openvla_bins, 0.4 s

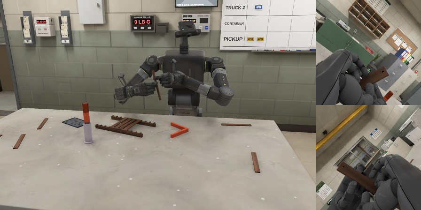R -5 -125 1528, 92 -26 28, 30 5 -95, 18, tips 17 24 106, 17 70 108, 6 44 74, -10 40 66, -22 39 60. L -23 -150 1518, -93 15 -33, -33 -4 94, 8, tips 17 -31 106, 18 -63 107, 6 -45 62, -10 -43 56, -22 -42 51. Base. Camera 618, -1 -95 -31

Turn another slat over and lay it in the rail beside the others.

130 128 128 129 127 128 49 128 128 128 128 128 128 128 128 128 128 128 128 128 128 128 128 128 128 128 128 128 0 128 128 128 128 128 128 128 128 128 128 128 128 128 128 128 128 128 128
